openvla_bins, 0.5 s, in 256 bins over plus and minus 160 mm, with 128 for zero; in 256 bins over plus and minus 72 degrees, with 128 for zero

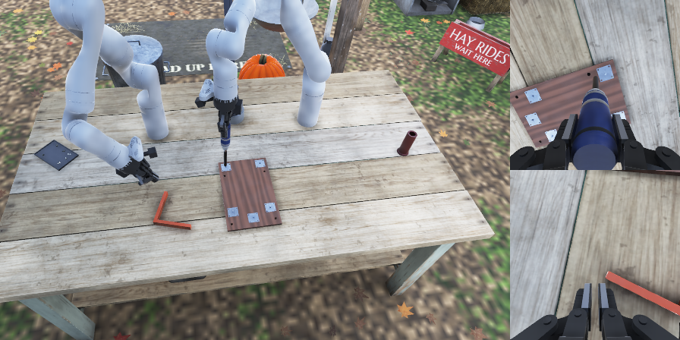R -359 22 1223, 41 40 82, 31 78 -54, 7. L -101 -142 1188, -6 65 76, 14 -75 65, 34. Camera 1844, 3 -63 -78

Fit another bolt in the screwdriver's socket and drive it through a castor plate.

43 117 129 124 118 142 25 114 136 140 130 131 126 1
